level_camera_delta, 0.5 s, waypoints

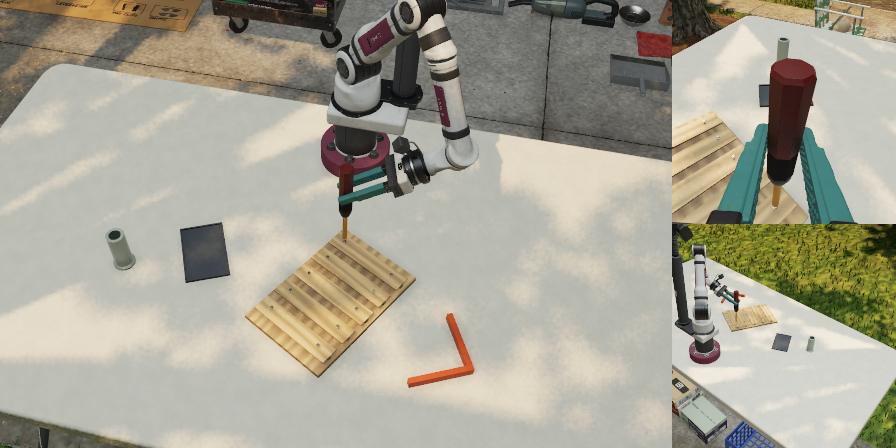R 25 1049 940, -91 42 -4, -5 0 100, 28. Camera 1241, 1 77 63, 100 -1 0

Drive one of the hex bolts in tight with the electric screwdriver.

R500511500500500500472
